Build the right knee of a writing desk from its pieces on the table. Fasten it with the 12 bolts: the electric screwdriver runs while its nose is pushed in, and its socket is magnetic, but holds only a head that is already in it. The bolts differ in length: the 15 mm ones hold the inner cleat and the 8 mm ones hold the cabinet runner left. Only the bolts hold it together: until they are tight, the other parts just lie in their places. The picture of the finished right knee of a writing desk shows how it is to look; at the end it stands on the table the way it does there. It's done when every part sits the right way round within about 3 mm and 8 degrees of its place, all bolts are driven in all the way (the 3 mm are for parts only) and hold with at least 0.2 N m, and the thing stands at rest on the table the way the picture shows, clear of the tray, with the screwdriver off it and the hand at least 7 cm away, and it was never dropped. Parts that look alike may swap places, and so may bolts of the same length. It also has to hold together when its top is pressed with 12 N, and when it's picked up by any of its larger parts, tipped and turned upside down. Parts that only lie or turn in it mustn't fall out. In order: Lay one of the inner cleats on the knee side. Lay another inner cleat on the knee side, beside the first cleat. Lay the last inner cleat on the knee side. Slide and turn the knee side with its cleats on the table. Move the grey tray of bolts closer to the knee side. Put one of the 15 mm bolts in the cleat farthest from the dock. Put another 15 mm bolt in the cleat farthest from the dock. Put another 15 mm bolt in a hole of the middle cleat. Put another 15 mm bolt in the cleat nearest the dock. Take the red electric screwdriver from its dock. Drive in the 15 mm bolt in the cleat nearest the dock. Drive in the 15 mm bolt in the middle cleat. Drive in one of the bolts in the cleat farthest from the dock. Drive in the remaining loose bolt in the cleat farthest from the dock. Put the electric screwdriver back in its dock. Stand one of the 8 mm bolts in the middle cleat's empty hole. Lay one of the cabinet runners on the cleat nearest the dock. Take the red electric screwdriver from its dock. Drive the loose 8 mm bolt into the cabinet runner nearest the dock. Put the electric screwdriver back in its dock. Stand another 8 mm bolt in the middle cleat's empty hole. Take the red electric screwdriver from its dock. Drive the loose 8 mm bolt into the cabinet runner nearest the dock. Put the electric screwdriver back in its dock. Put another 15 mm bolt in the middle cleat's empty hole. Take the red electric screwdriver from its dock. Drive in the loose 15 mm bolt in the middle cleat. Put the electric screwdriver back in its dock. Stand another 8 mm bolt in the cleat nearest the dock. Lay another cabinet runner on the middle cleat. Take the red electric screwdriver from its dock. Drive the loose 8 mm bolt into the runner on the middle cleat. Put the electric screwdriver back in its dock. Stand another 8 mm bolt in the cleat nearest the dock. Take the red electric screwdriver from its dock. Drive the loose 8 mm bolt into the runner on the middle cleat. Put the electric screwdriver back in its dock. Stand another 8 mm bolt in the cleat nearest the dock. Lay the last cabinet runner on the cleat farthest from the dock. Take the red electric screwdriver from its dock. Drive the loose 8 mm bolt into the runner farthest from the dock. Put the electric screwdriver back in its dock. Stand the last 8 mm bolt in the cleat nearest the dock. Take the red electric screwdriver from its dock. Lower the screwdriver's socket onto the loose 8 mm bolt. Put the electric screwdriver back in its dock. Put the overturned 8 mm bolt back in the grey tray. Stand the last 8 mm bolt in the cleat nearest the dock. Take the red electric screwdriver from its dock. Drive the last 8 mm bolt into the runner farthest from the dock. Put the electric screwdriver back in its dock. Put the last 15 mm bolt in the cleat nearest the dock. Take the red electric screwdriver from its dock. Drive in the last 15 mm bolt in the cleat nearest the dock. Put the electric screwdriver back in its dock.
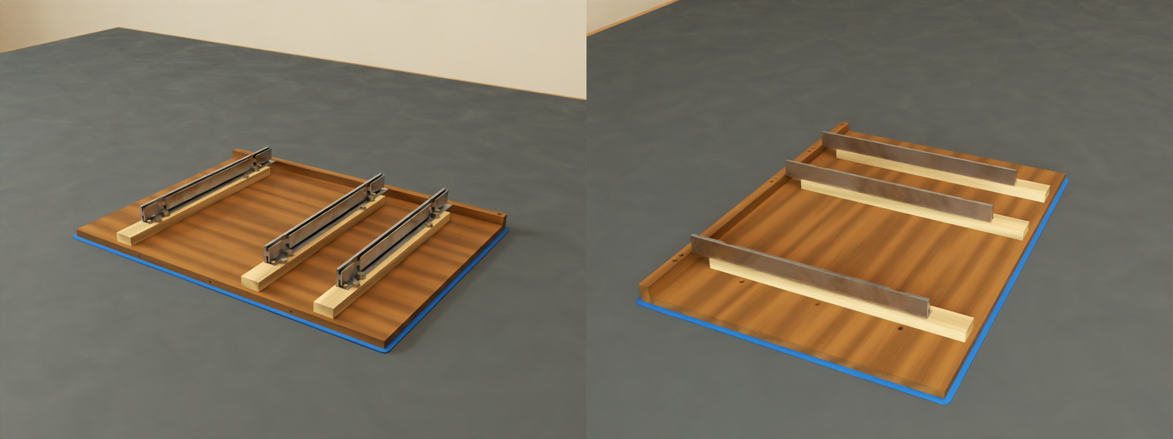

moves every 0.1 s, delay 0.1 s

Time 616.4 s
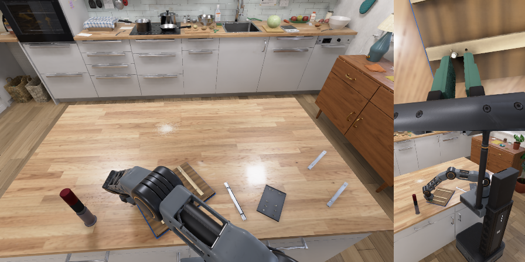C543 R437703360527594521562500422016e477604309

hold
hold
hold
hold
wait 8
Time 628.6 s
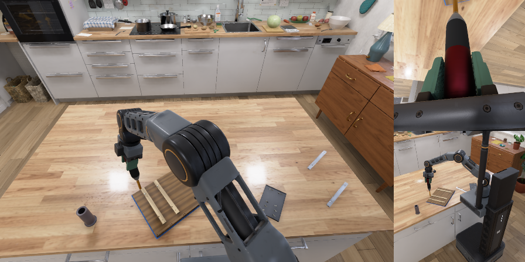C543 R438647362479597485561501421035e500568309

R502511501
hold
hold
R500498500
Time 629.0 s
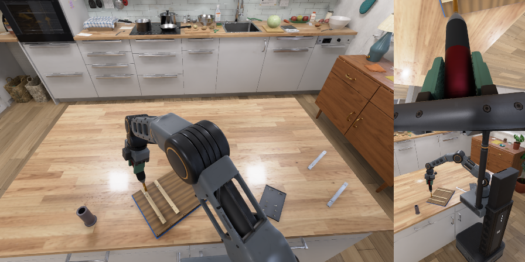C543 R441653363480597484562500422035e500569311

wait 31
R500499500
R498500498
R496500496
R496501496
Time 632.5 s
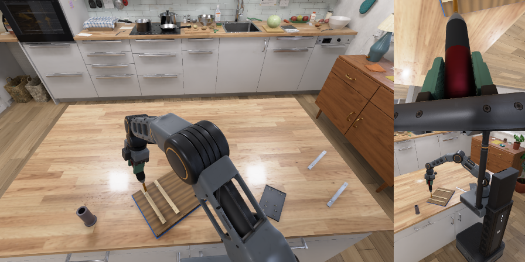C543 R440653363480597484562500422035e500569311

R497502498
R498503499
R499502499
R501501499
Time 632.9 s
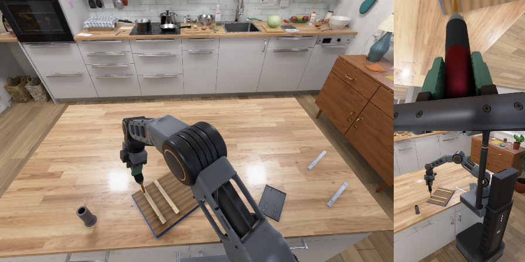C543 R439654361480597484562500422035e499570311

R501500500
hold
R500500501
R501500500
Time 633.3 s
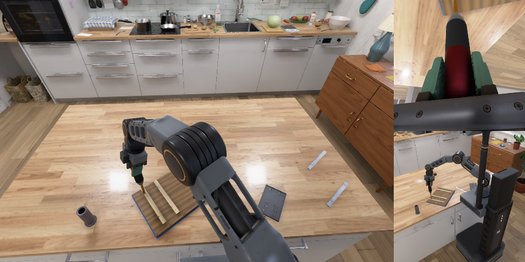C543 R439655361480597484562500422035e499570311

hold
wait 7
R500499500
hold
R500500500
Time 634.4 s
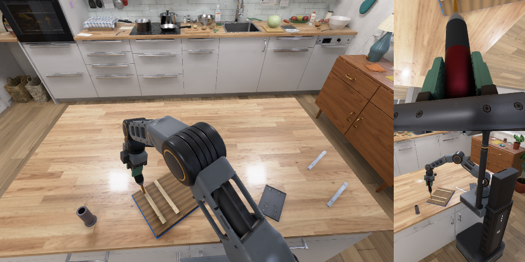C543 R439655361480597484562500422035e499571311

hold
R501500500
hold
R501500500
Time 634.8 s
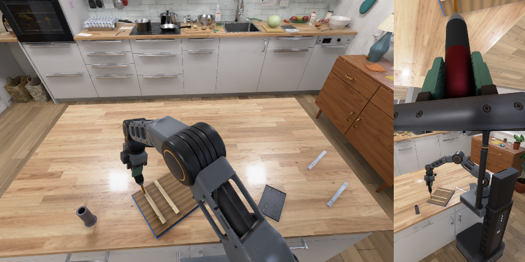C543 R439656361480597484562500422035e498571311

R500500499
hold
R500499498
hold
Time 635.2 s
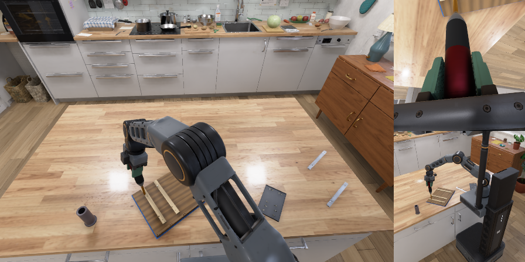C543 R439656361480597484562500422035e498571311

R500499499
hold
hold
hold
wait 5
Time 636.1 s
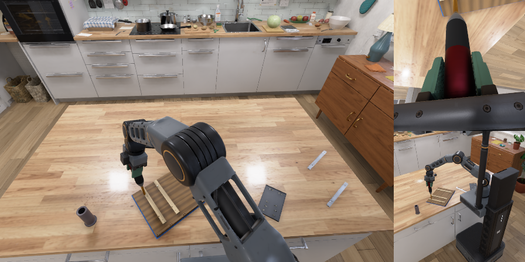C543 R439656361480597485562500422035e498570311

R501500500
hold
R501501501
hold
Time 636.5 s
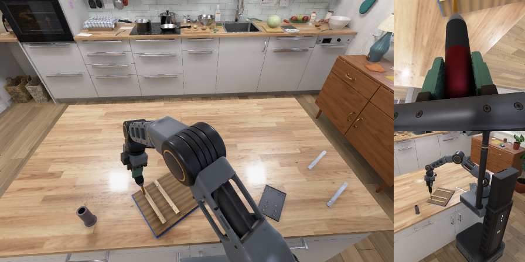C543 R439657361480597485562501422035e498570311

R500502500
R500503500500500500500
R500503500
R500503500
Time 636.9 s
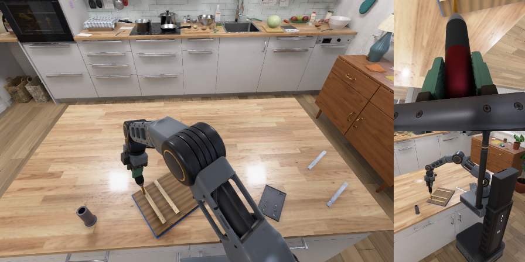C543 R439657361479597484562500422035e498571312

hold
R500503500
hold
hold
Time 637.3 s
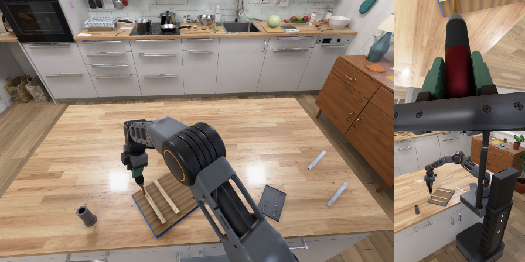C543 R439657361479597484562500422035e498571312

hold
R499503500
hold
hold
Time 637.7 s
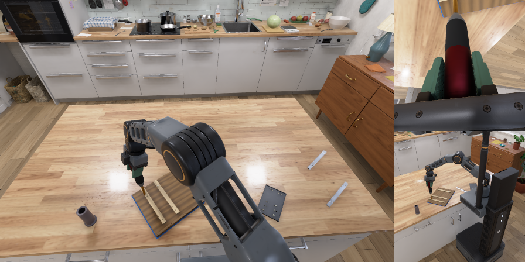C543 R439657361480597484562500422035e498571312

hold
R500503500
hold
hold
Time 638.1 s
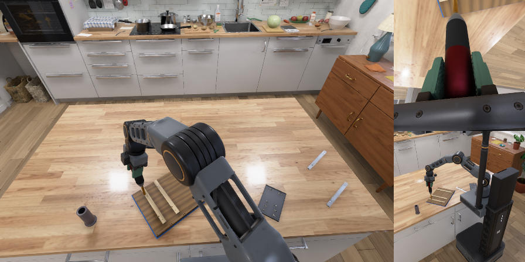C543 R439657361480597484562500422035e498571312

hold
R499503500
hold
R500503499
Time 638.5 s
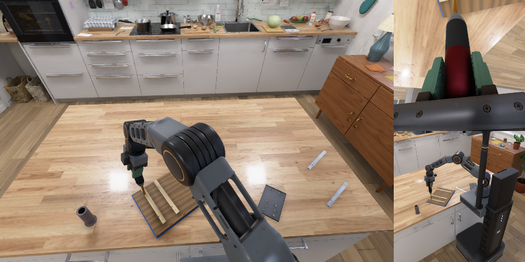C543 R439657361480597484562500422035e498571312

hold
R500503499
hold
hold
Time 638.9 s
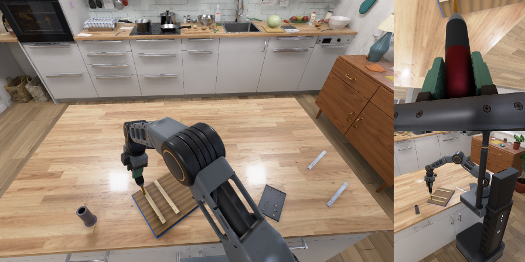C543 R439658361480597484562500422035e498571312

hold
hold
hold
R500503500
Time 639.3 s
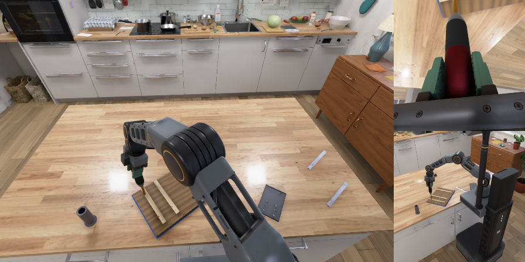C543 R439658361480597484562500422035e498571312

hold
R500504500
hold
R499504499
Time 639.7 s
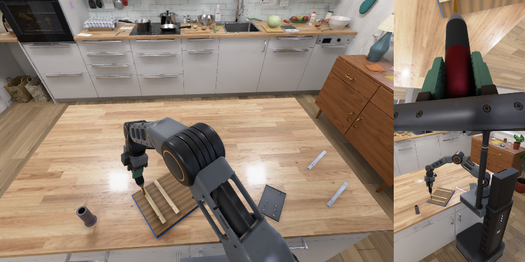C543 R439658361480597484562500422035e498571312

hold
hold
R500503500
hold
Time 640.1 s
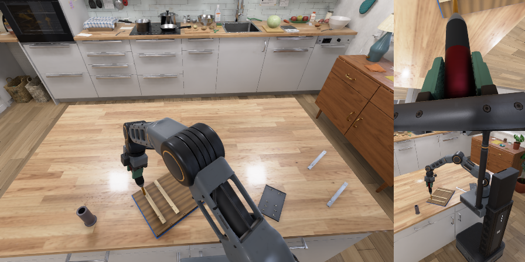C543 R439658361480597484562500422035e498571312

hold
R500504500
hold
hold
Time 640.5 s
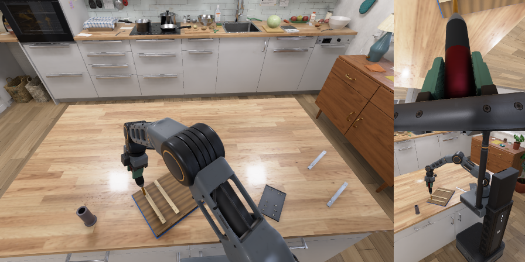C543 R439658361480597484562500422035e498572312

hold
hold
hold
hold
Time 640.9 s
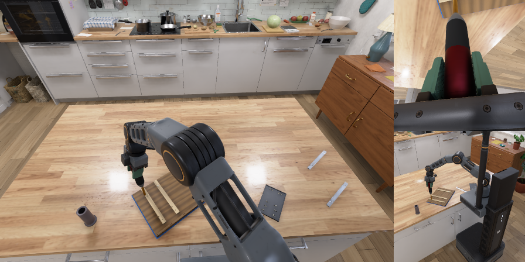C543 R439658361480597484562500422035e498572312

hold
hold
R500503500
hold
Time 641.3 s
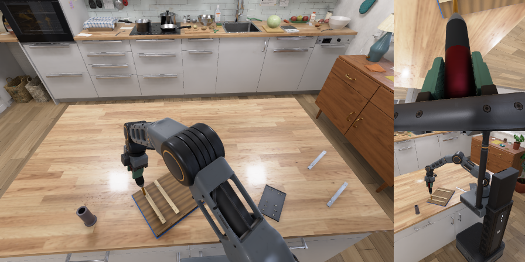C543 R439659361480597484562500422035e498572312

hold
R500501500
R500500500
R500499500
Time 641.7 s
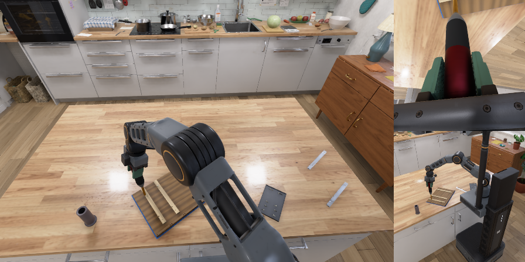C543 R439658361480597484562500422035e498572312

R500499500
hold
hold
hold
hold
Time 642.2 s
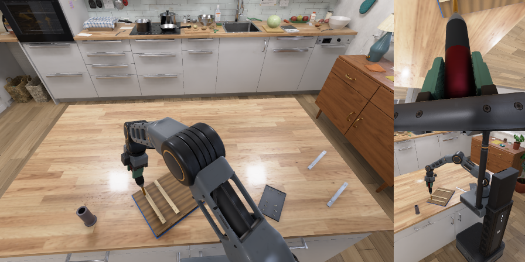C543 R439658361479597484562500422035e498571312

hold
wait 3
R500498500
R500496500
R500494500
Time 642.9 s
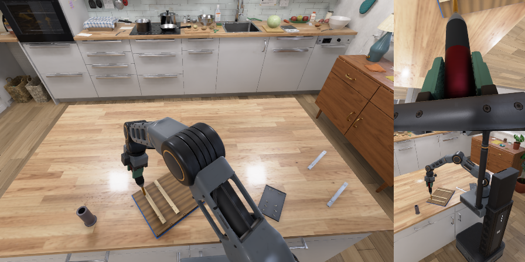C543 R439658361480597484562500422035e498571312

R500493500
R500493500
R500496500
R500498500
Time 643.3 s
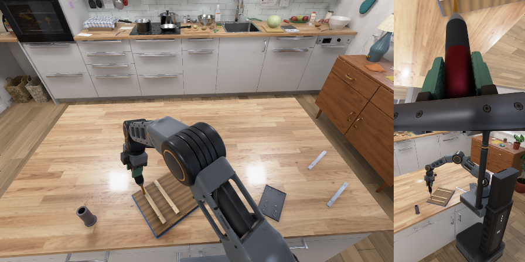C543 R439656361479597484562500422035e498571311

hold
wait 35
R500495500
R499488500
R503484503
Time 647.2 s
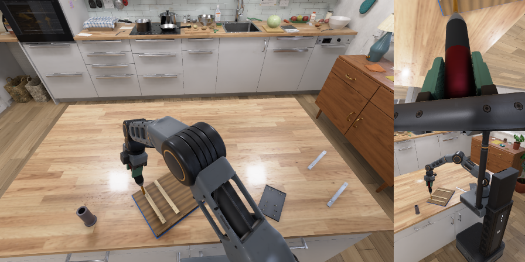C543 R439656361479597484562500422035e499570311

R514487510
R524492519
R530496525
R528499524
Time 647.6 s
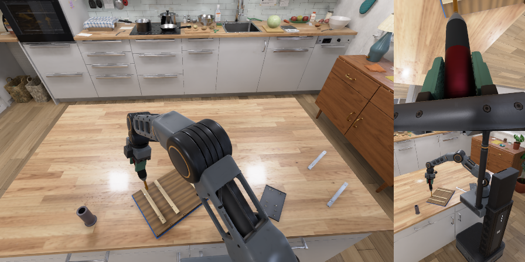C543 R444651365479597484562500422035e502569312

R521503517
R512505510
R505502504
hold
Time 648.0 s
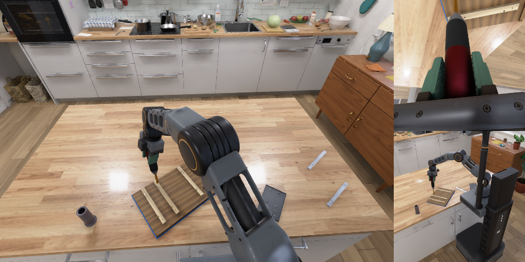C543 R453652373479596484562500422035e505570316

hold
hold
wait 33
R499500499
R498501498
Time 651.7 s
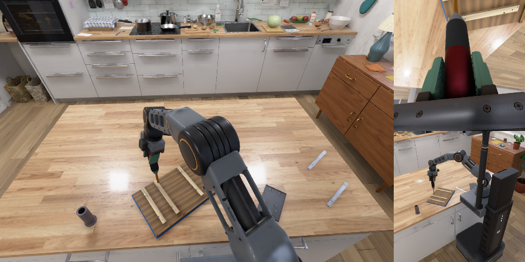C543 R453652373479597484562500422035e506570316

R498502497
R498503497
R498503498
R499503498
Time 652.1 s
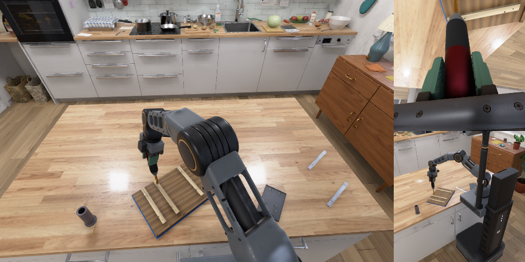C543 R452653372479597484562500422035e505570316

R501502499
R501501500
R501501500
hold
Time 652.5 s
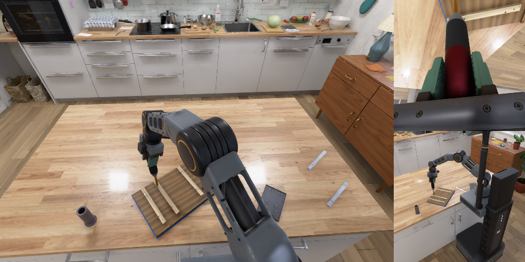C543 R452655372479597484562500422035e505571316

hold
R501499500
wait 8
R501499499
R501500499
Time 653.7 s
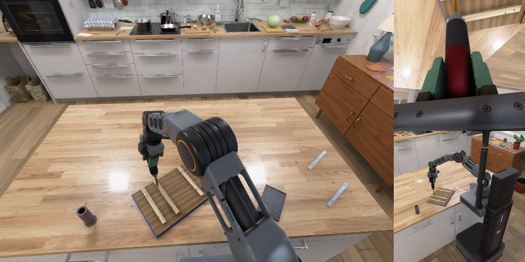C543 R452655372479597484562500422035e505571316

R501500499
hold
hold
hold
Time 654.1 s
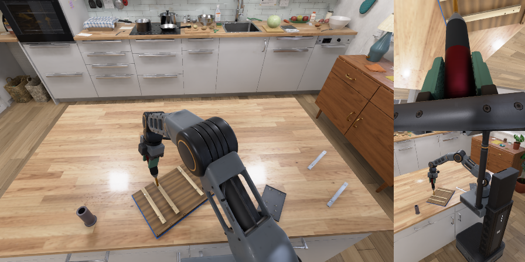C543 R452656372479597484562500422035e505571316

R500500500
hold
R500501499
hold
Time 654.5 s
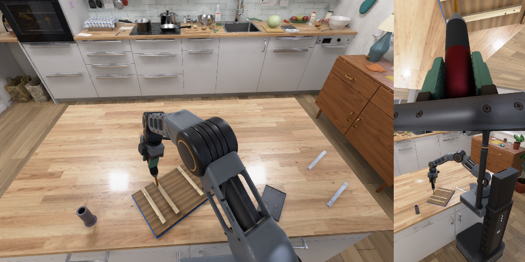C543 R452656372479597484562501422035e505571316

hold
R500500499
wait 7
R500501499
R499501498
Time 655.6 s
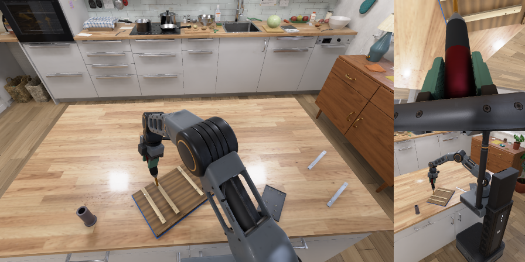C543 R452656371479597485562501422035e505570316

R499501497
R500501498
R501501499
R501501500
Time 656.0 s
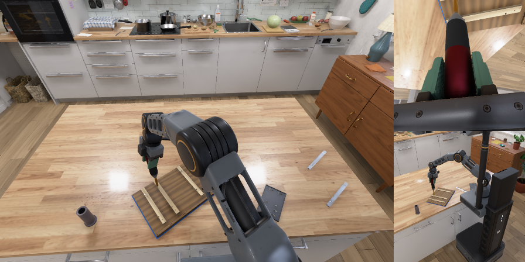C543 R452656371479597485562502422035e504570315

R501501500
R500501500
hold
R499501500
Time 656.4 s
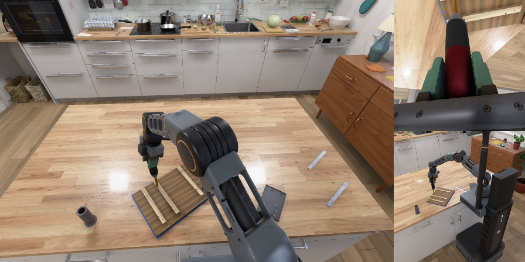C543 R452656371479597485562501422035e504570316

R500501499
hold
hold
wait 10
R501498499
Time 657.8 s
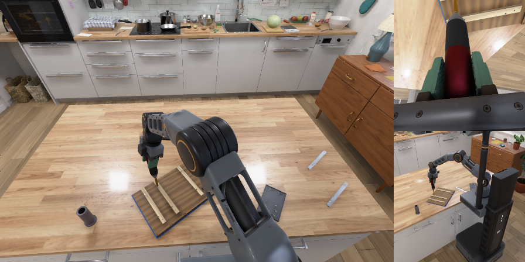C543 R452656371479597485562501422035e504570316

R501493500
R501491500499498500500
R500491501500495500500
R501494502501491500500
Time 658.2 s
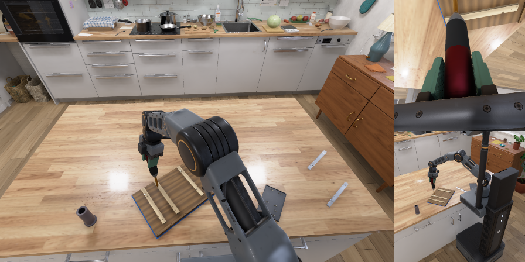C543 R452654371480597483564500423035e505570315

R501496502501487500500
R502497502500485500500
R501497502500485500500
R502498502500485500500
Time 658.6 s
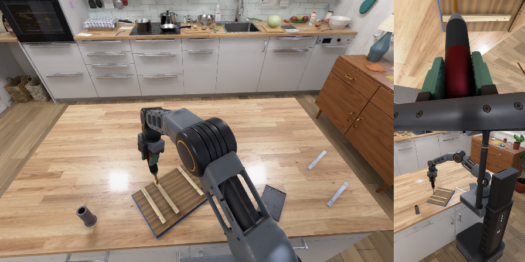C543 R453653372483597480578500437035e504571316

R502498502500486500500
R501497502500489500500
R501498501500493500500
R500498500500496500500
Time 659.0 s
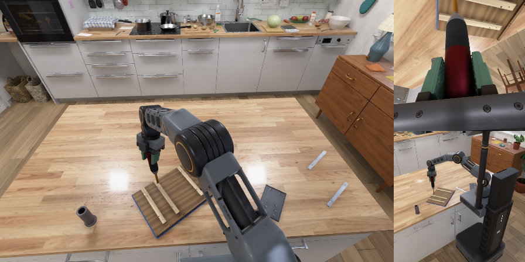C543 R453652373487597477588500453035e503574318

hold
hold
hold
hold
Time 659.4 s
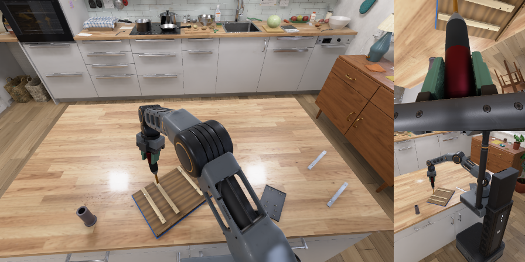C543 R453652373488597477589500455035e503574318

hold
hold
hold
hold
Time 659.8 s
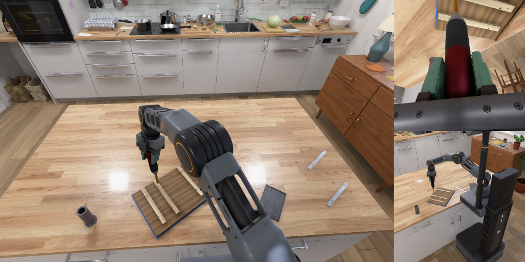C543 R453652373488597477589500455035e503574318

hold
hold
hold
hold
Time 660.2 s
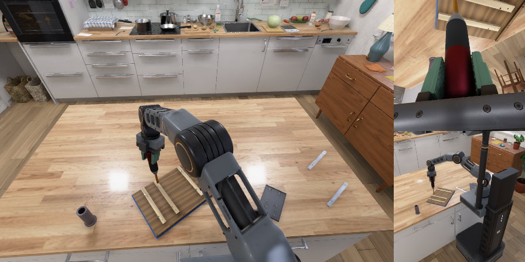C543 R453652373488597477589500455035e503574318

hold
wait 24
R500500498
R500501496
R499502495
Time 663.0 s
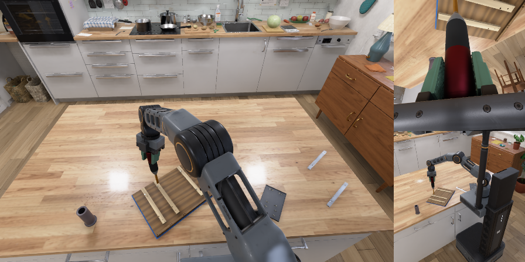C543 R453652372488597477589500455035e503574318

R499503495
R500504497
R501503499
R501502500
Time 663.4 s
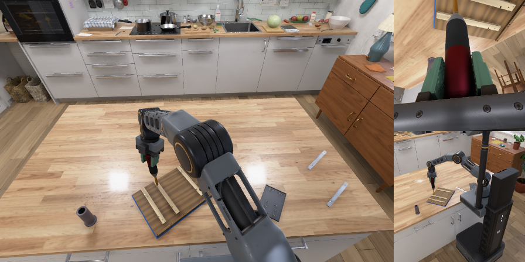C543 R453654371488597477589500455035e503573317

hold
R500500500
hold
hold
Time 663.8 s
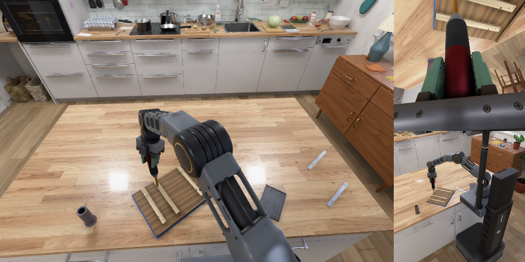C543 R453655371488597477589500455035e503574317

R501499500
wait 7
R500499500
R499500500
hold
hold
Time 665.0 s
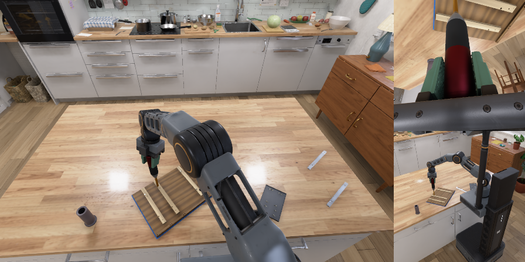C543 R453656371488597477589500455035e503574318

R500499500
hold
R500500500
hold
R500501500
hold
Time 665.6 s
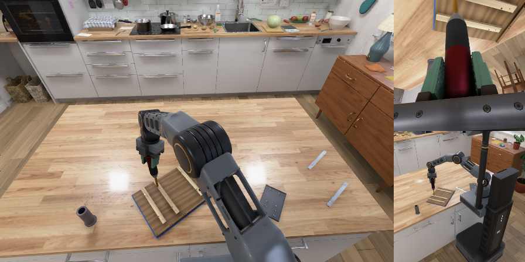C543 R453656371488597477589500455035e502575318

hold
R499502500
hold
hold
